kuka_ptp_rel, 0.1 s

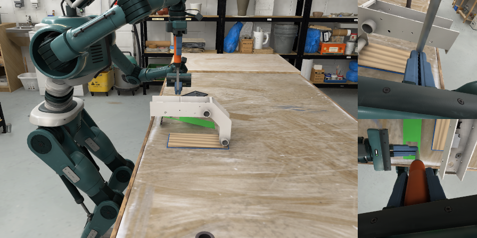R joints 119 10 -96 81 -62 93 54, 438 12 336, 0 -1 -100, 28 -96 1, 29. L joints 28 30 -31 101 -75 64 -61, 439 22 165, -1 -97 -24, -100 1 0, 2. Torso joints 355. Base. Camera 487 -1218 560, -3 92 -39, 100 4 0

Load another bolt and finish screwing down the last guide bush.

R: PTP_REL {A1 -0.61, A2 0.15, A3 0.87, A4 0.08, A5 -0.74, A6 0.61, A7 -6.17}
R: GRIP(0.3)
L: GRIP(0.2)
